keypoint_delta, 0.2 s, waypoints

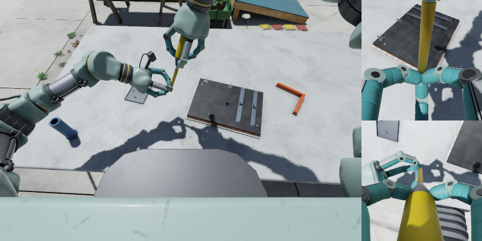R 0 318 409, -26 96 -4, 82 20 -54, 28, tips 0 -24 132, 18 10 132, -19 10 132. L -36 435 403, 84 54 13, 42 -48 -77, 0, tips 0 8 132, 6 -4 133, -6 -4 132. Base. Head 0 59. Camera 1356, 0 86 52, 100 0 0

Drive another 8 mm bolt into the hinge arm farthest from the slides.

R500500499508501484493498521t500521486i476483477m523484480 L500499501t500497498i495503496m504502497 B500500500 E500500
